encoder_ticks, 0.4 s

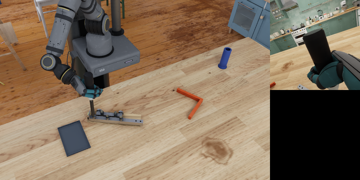R joints 45 24 -5 110 81 69 -54, 463 -162 177, 28 85 -44, 94 -34 -6, 0, tips 12 39 101, 18 38 103, 4 37 102. Torso joints 463. Base. Camera 1116 -384 846, -62 36 -70, 49 87 1
2563,2324,1992,3303,2965,2838,1431,0,12,39,101,18,38,103,4,37,102,463,0,0,2048

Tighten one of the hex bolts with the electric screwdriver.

2563,2322,1992,3300,2964,2839,1436,0,21,61,89,15,11,82,4,31,98,464,0,0,2048
